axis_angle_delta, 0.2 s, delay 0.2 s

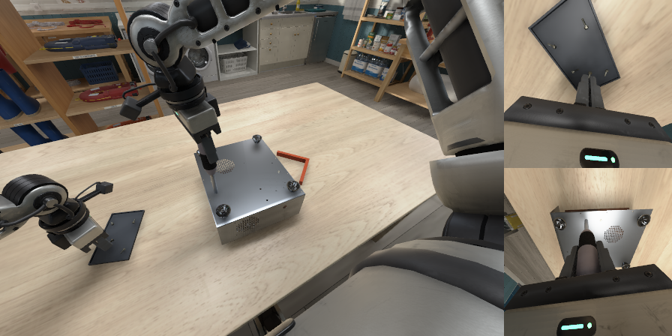R 422 -92 248, 2 -13 -99, 99 13 0, 31. L 453 211 35, 0 1 -100, -88 -48 0, 2. Base. Head -27 45. Camera 112 -37 500, 63 -33 -71, -46 -89 0

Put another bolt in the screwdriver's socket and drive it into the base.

right position: 0.0 0.0 -0.3; rotation: 0.80 -0.12 -0.59 0.2; gripper: 0.1
left position: 0.0 0.0 0.0; rotation: -0.09 0.97 0.21 0.1; gripper: 0.0
base: 0.0 0.0 0.0
